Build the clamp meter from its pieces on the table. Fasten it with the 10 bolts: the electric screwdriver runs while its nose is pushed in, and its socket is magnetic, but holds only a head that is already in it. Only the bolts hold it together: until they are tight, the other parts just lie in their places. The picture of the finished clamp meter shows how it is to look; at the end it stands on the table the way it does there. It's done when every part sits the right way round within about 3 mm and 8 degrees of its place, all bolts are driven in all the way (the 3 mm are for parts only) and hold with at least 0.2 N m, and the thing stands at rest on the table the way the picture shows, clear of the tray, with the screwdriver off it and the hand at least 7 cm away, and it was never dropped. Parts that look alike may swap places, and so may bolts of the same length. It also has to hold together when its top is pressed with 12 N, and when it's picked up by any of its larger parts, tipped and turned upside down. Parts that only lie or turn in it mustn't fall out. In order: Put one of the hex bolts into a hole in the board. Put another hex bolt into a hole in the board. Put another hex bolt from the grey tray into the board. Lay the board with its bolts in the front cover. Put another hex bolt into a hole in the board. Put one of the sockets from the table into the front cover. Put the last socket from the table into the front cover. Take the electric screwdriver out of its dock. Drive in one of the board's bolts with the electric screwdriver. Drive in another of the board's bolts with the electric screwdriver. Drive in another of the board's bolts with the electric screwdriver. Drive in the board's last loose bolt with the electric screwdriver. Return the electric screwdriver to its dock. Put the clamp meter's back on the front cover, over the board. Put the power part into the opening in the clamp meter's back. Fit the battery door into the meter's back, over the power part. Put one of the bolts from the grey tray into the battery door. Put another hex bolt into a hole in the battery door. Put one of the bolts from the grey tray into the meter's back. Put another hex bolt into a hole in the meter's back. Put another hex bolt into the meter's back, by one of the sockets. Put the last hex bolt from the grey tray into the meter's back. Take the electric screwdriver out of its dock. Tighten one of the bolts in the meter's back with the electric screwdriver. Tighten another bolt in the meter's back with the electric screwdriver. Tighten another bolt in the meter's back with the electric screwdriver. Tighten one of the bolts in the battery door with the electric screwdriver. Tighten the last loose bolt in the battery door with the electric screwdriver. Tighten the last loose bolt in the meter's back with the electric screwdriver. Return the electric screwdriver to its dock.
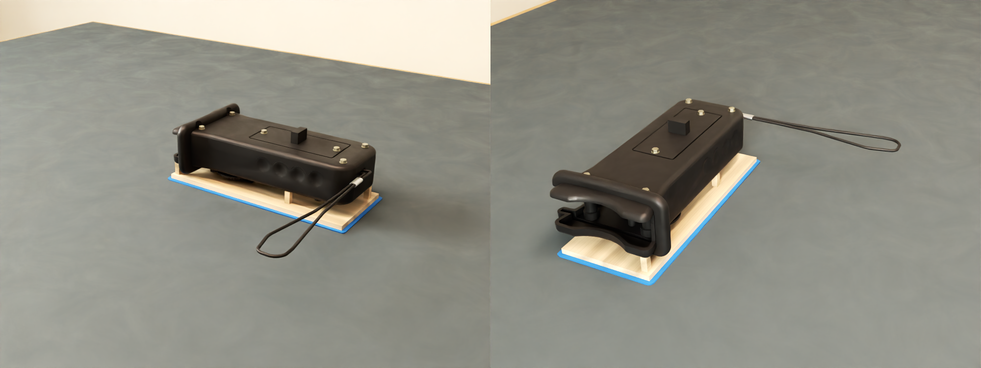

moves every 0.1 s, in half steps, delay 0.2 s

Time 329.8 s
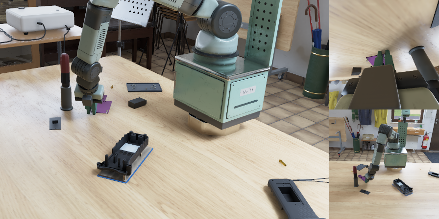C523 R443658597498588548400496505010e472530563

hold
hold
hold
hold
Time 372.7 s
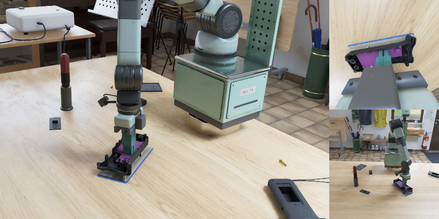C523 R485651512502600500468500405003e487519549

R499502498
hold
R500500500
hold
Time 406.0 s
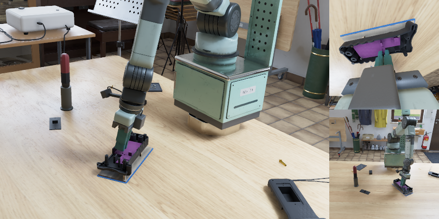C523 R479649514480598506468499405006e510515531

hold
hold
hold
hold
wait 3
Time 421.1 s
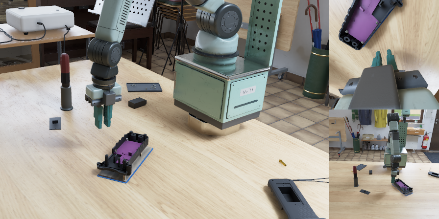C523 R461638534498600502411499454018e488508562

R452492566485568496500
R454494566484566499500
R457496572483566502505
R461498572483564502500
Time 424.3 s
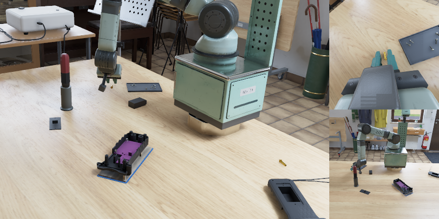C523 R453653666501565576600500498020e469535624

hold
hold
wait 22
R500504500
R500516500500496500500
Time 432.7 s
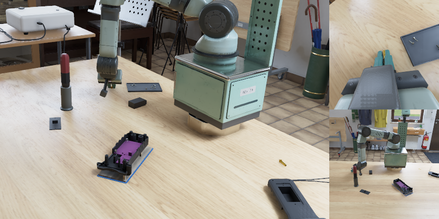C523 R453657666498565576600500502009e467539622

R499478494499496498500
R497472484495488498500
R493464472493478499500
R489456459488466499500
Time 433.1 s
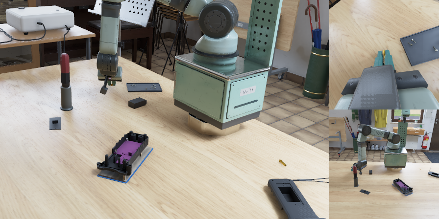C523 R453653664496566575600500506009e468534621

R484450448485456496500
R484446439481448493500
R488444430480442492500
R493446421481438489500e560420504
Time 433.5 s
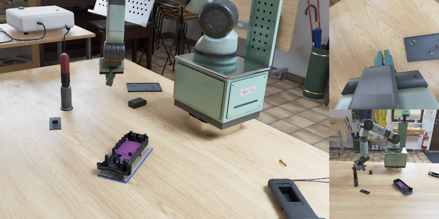C523 R450643655478573565595499532009e476518619

R498456417482438486500
R499464416484436485500
R500472418485436483500
R503482419487436482500
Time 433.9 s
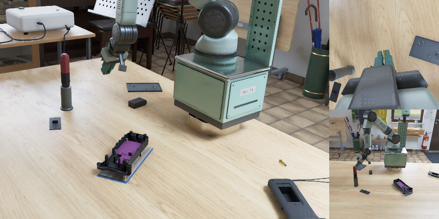C523 R449633638461583540570499571009e488503619

R505490418489436481500
R509494418491436478500
R515498420496438478500
R516498419498436477500
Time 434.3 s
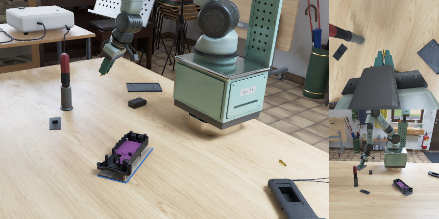C523 R450629621460591513530499595009e494497617

R514500424500436478500
R516502428502438477500
R520502426505436478500
R522502425507438479500
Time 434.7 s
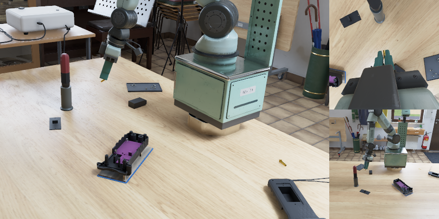C523 R453629604474597496482499598009e494495609

R522500430511438481500
R526502430513436480500
R525502432515440481500
R528502429519442484500
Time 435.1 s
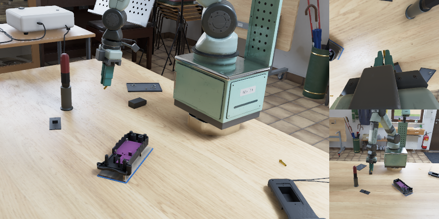C523 R458629588492600495439499579009e492495594

R533504426522448485500
R539504419526456485500
R540504412529466486500
R542508408531476487500e536530376
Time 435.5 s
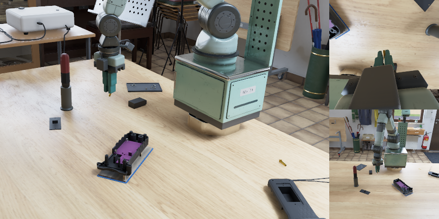C523 R466630570505599512410500544009e494497573

R545514409531484487500
R543520415532492489500
R548526415532498489500
R547530422529500491500
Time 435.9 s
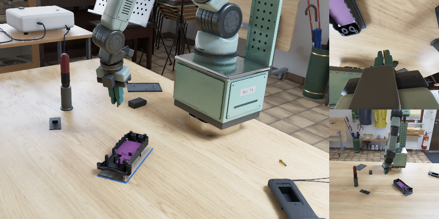C523 R473632553511594533405500532009e501505548

R543530437524500490500
R537530453519500493500
R526526467513500496500
R515520480509500496500
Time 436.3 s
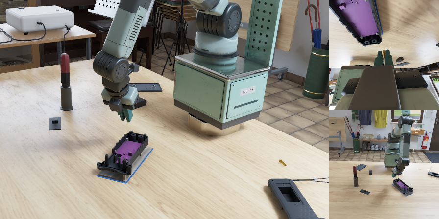C523 R483638538517584552405500532009e504518532

R505514491504500498500
R503508496
hold
hold
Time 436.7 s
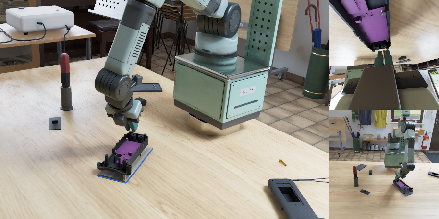C523 R486642534518581556405499532009e504523529

hold
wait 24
R499506503
R500512504499500498500
R500514504
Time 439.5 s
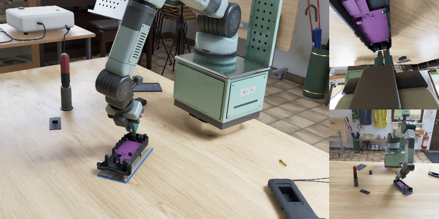C523 R486642534518581556405500532009e504523529

R499508503
hold
hold
hold
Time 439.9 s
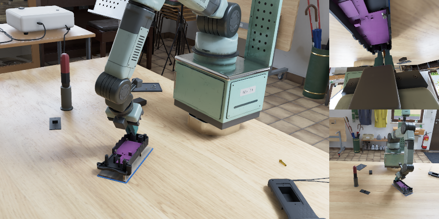C523 R486644535519581556405500532009e503525529

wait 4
R500502500
hold
R501502502
R500500500
R499502498
hold
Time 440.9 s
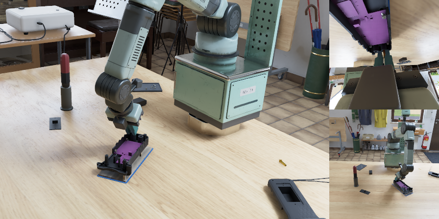C523 R486644535519581556405500532009e503525529

R503502501
R501500502
hold
R499502498
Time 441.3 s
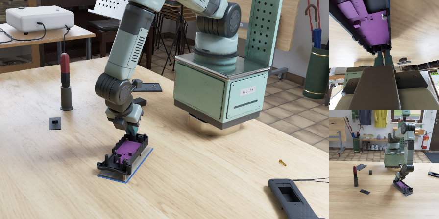C523 R486645535519581556405500532009e503525528

hold
R500502500
R501500502
R501500502
R500502500
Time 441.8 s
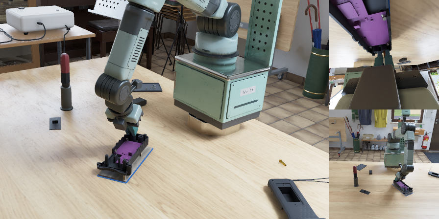C523 R486645535519581556405500532009e503525528

hold
hold
hold
hold
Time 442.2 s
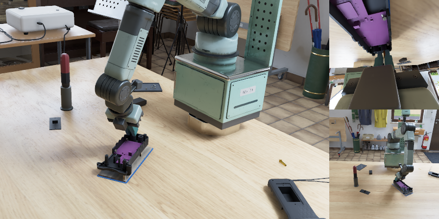C523 R486645535519581556405500532009e503526528

Re489498510
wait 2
R500504500
R501506502
R501508502
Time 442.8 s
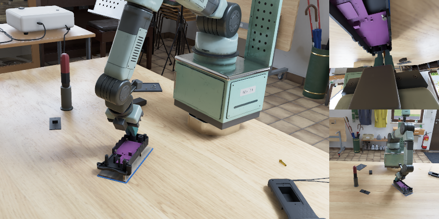C523 R486645535519581556405500532009e501526529

R501510502
R500510500
R499508498
hold
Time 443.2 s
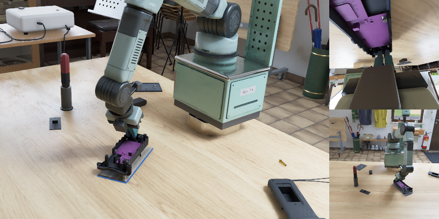C523 R486647535519581556405500532009e501527529

R500502500
hold
hold
hold
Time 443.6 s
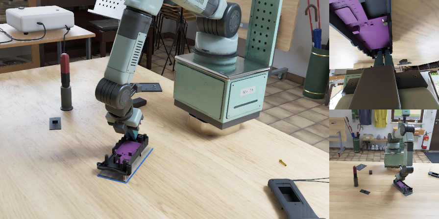C523 R486648535519581556405500532009e501528529

hold
R500500500500500500514
R500500500500500500507
hold
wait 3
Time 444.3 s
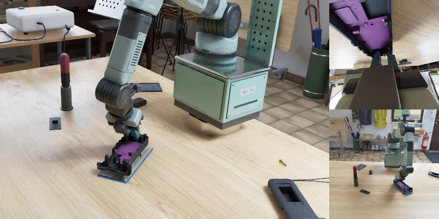C523 R486648535519581556405500532016e501528529

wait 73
R500498500
R500494500
R500490500
R499488498
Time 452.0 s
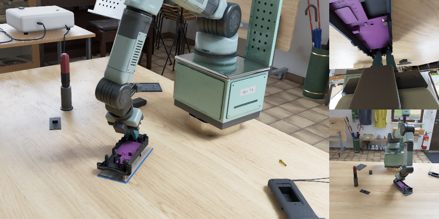C523 R486648535519581556405500532016e501527529

R504484498
R507480497498498501500
R519478493496496500500
R529476486494494501505
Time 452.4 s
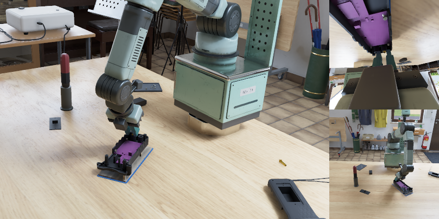C523 R487643535518581555405500531016e502524530

R546474480492490502500
R561470475490488503500
R578468469487484504500
R590468465484482503500
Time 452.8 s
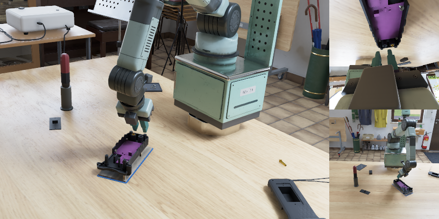C523 R496638531514585551403501525021e510516530

R595474467484482503500
R595486472483482502500
R596496478483482502503
R596500483483482502500
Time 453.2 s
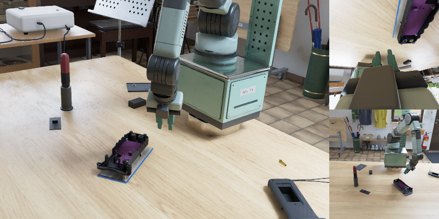C523 R516633524505591542401500511021e524506531

R597500484482482500500
R606498484481480498496
R607498486484480499500
R606498489484480499500
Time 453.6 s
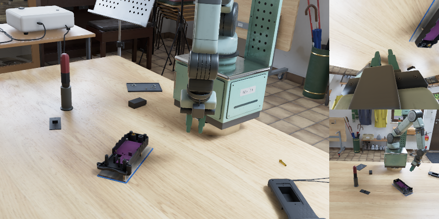C523 R540633520499596528400500495020e538501532

R607500497481480498500
R604500503482482495500
R604506508482482495500
R604514512482482495500
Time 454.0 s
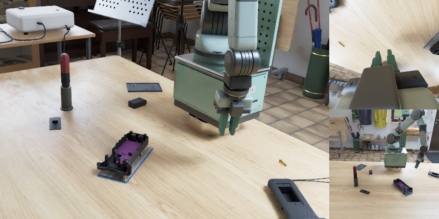C523 R561633519497599517402500482020e554498534

R602524513484482494500
R600534514484482494500
R591544514485482496500
R583550515487484495500
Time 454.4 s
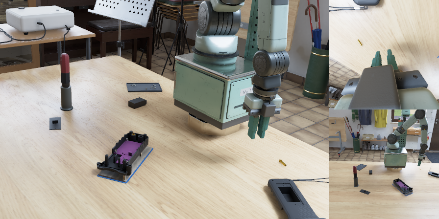C523 R583638521498600504405500469020e573500536

R569552513488486494500
R556552511491488495500
R539546508494492496500
R526538508494496496500
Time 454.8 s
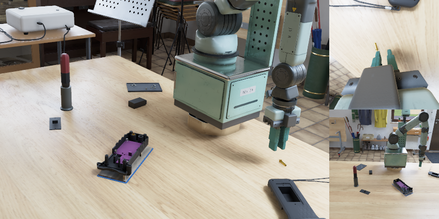C523 R598649524501600495409499458020e593510536

R515526504
R507516501
R502508499500498500500
hold
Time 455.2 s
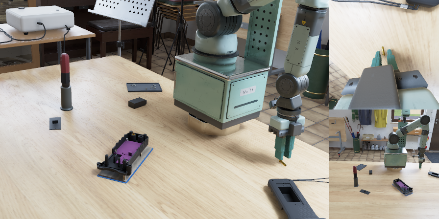C523 R602655525503600493410500457020e599516536

hold
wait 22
R500502500
R503512501500502500500
R504524500500504500500
